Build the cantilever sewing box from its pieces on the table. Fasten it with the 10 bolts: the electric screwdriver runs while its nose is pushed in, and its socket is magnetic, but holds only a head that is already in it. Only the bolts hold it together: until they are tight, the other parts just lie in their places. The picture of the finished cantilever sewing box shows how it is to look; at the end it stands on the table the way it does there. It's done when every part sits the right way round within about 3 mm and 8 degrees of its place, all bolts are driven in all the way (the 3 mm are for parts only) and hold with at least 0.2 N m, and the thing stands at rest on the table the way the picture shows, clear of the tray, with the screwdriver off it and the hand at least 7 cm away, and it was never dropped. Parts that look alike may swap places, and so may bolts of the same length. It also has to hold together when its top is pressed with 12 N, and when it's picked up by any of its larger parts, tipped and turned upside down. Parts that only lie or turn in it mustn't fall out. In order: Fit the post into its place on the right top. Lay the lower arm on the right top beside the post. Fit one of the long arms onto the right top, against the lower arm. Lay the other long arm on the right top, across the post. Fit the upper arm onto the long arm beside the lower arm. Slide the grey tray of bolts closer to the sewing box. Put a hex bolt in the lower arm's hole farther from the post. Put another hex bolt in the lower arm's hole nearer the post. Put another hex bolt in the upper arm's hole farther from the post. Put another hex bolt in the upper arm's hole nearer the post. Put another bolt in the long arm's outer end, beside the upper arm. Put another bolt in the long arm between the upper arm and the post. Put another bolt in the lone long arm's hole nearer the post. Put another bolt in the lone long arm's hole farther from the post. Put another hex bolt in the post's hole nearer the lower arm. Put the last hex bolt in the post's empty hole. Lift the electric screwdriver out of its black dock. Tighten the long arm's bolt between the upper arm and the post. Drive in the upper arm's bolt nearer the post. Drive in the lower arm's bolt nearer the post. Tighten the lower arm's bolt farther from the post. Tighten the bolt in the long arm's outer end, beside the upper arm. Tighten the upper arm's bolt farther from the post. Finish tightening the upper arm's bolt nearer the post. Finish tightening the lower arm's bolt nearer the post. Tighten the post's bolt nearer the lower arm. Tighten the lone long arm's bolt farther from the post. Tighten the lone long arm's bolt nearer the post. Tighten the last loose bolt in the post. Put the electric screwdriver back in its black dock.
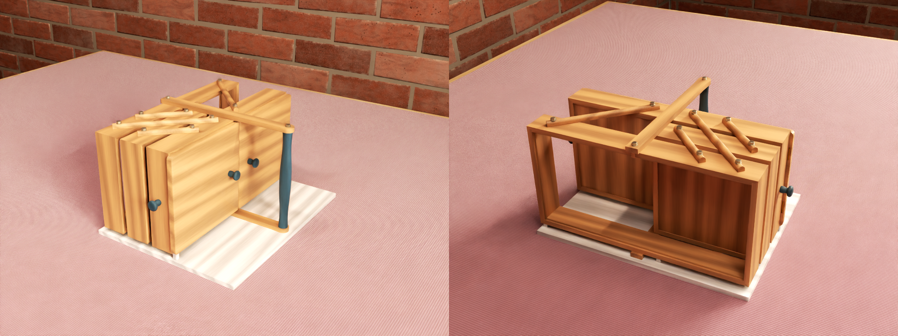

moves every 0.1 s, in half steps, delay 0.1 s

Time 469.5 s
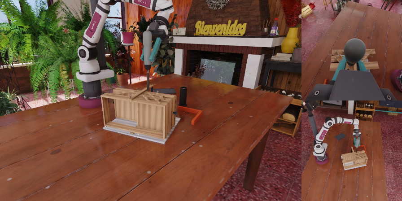C521 R496526427468577445414501551029

R500498500
hold
hold
R500502500
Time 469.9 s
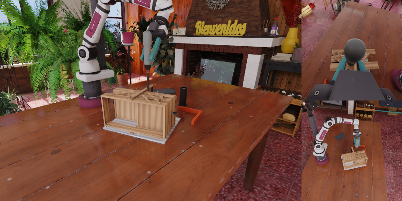C521 R496526427468577445414501551029

R500508500
R500512500
hold
R500504500
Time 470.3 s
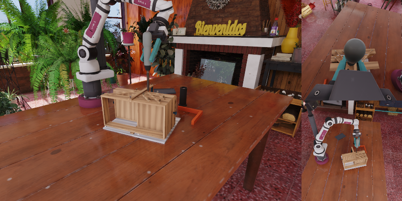C521 R496527427468577445414501551029

R500504500
R500506500
hold
R500506500
